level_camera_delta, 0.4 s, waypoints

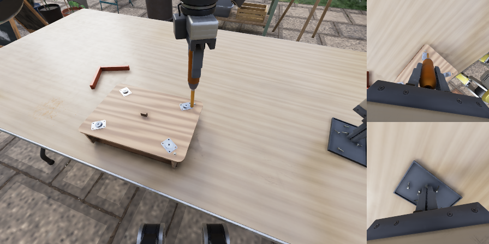R 519 420 271, 0 100 0, 29 0 -96, 2. L 27 231 348, 0 100 0, 17 0 -99, 30. Base. Head 0 52. Camera 435, 0 79 62, 100 0 0

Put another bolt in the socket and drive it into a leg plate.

R492475500501496502498 L500508501500500500470 B500500500 E499500
